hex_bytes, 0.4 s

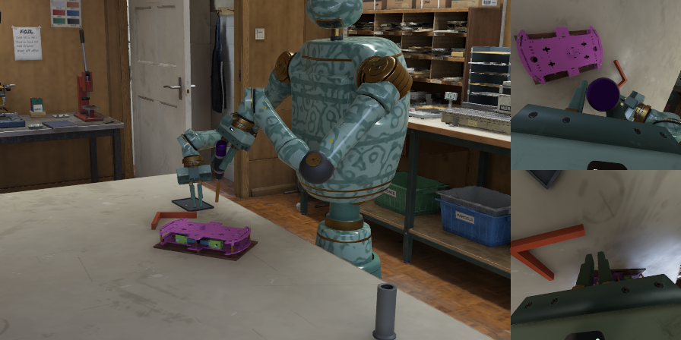R -184 568 1952, 13 91 -40, 99 -11 9, 9. L -103 393 1790, -49 87 3, -61 -37 70, 31. Base. Camera 626, 0 23 97, 100 -1 0

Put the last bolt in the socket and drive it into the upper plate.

9897B97837DB92F224E95800800800800800800FFF800800800
